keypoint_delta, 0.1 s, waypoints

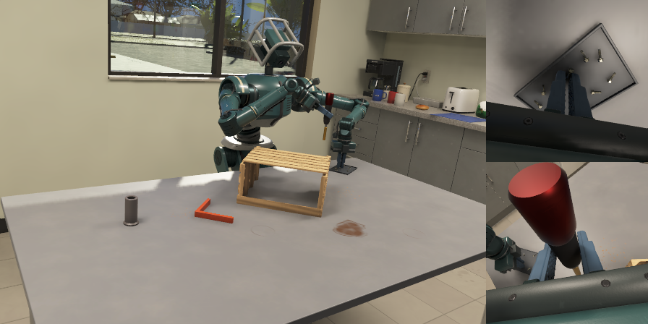R 394 289 1834, 87 49 -8, -9 0 -100, 29. L 531 571 2059, 0 100 2, 100 0 9, 7. Base. Camera 589, 2 28 96, 100 -8 0

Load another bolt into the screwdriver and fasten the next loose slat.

R500499500497501471502501529 L500502500505501500496501500 B500500500
